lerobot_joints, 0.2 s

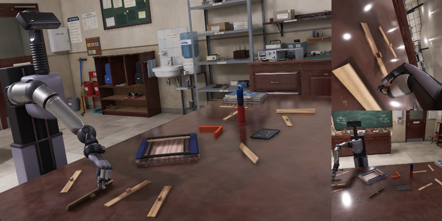R joints 102 16 19 55 92 24 -129, 686 -258 40, 2 -34 -94, 100 0 2, 1, tips 12 30 105, 13 49 105, 5 37 62, -8 34 56. Torso joints 729. Base. Camera 1615 -1012 526, -61 76 -20, 79 60 -11
{"j1.pos": 102.1, "j2.pos": 15.6, "j3.pos": 18.8, "j4.pos": 55.1, "j5.pos": 92.3, "j6.pos": 24.2, "j7.pos": -129.3, "grip.pos": 1, "thumb_x.pos": 12.3, "thumb_y.pos": 29.7, "thumb_z.pos": 104.6, "index_x.pos": 13.2, "index_y.pos": 49.1, "index_z.pos": 105.2, "middle_x.pos": 5.2, "middle_y.pos": 36.6, "middle_z.pos": 62.2, "ring_x.pos": -8.3, "ring_y.pos": 34.2, "ring_z.pos": 55.7, "t1.pos": 729.4, "forward.pos": 0.0, "left.pos": 0.0, "turn_left.pos": 0.0}

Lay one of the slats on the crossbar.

{"j1.pos": 101.2, "j2.pos": 15.1, "j3.pos": 16.4, "j4.pos": 56.4, "j5.pos": 88.6, "j6.pos": 22.1, "j7.pos": -123.5, "grip.pos": 1, "thumb_x.pos": 12.0, "thumb_y.pos": 29.8, "thumb_z.pos": 104.3, "index_x.pos": 13.0, "index_y.pos": 49.2, "index_z.pos": 105.6, "middle_x.pos": 5.2, "middle_y.pos": 36.4, "middle_z.pos": 61.9, "ring_x.pos": -8.3, "ring_y.pos": 34.2, "ring_z.pos": 55.8, "t1.pos": 729.4, "forward.pos": 0.0, "left.pos": 0.0, "turn_left.pos": 0.0}
